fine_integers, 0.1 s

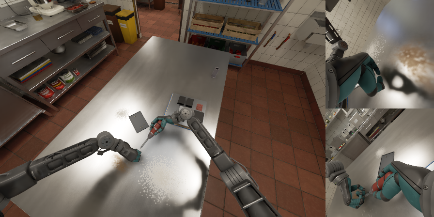R 456 54 851, -70 61 -37, 71 60 -37, 27, tips 15 24 124, 24 65 125, 7 66 125, -10 43 55. L 342 161 766, 24 -24 -94, 66 75 -2, 0, tips 18 -36 106, 19 -58 108, 6 -43 73, -10 -40 65. Base. Head 0 58. Camera 228 0 1476, 52 0 -85, 0 -100 0
45570,5382,85066,-10333,-16577,-2034,2692,1522,2381,12413,2420,6515,12503,691,6632,12511,-1014,4294,5534,34155,16137,76554,9954,26311,-2040,0,1773,-3629,10567,1855,-5810,10762,633,-4335,7335,-981,-4026,6536,0,0,0,14,10191

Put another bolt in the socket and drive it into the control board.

47665,1338,87964,-11392,-17496,-1829,1158,1910,5475,11311,2206,5235,12101,568,5107,11855,-1012,4258,5555,34845,16068,78644,9422,26688,-1921,131,1770,-3493,10645,1838,-5931,10821,628,-4348,7403,-981,-4036,6603,-1,-2,0,12,10201
